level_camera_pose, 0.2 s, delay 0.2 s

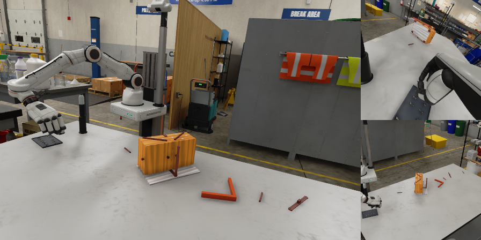R -598 452 1001, 21 97 13, 88 -13 -46, 0, tips 24 55 154, 26 76 157, 9 62 101, -14 58 90, -30 56 81. Base. Camera 503, 3 30 95, 100 -10 0
R351613500521597513588487454000t500500500i500500500m500500500r500500500l500500500 B500500500

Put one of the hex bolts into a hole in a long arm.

R371606492520598508594483470000t500502499i500498499l500500501
